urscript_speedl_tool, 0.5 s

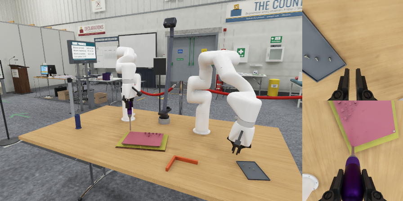R -157 314 1227, 2 100 0, -52 1 -86, 31. L 434 462 851, -11 98 16, -81 -18 56, 11. Camera 547, 0 23 97, 100 1 0

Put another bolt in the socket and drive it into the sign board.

speedl(in_tool([0.000, 0.000, 0.000, 0.00, 0.00, 0.00]), a=5) # right
rq_move(255) # right
speedl(in_tool([-0.005, -0.121, 0.050, 0.25, -0.03, -0.37]), a=5) # left
rq_move(223) # left
